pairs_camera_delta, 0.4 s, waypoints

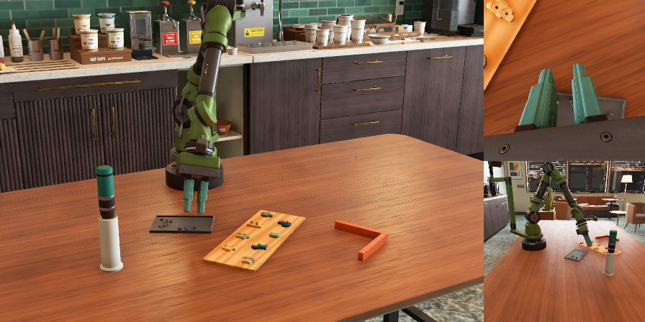R -111 108 1432, -8 98 -17, -94 -13 -30, 21. Camera 605, 0 -95 -30

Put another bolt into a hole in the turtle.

position x=-48 y=+13 z=+55 rotation rx=+27.2 ry=-4.7 rz=-5.4
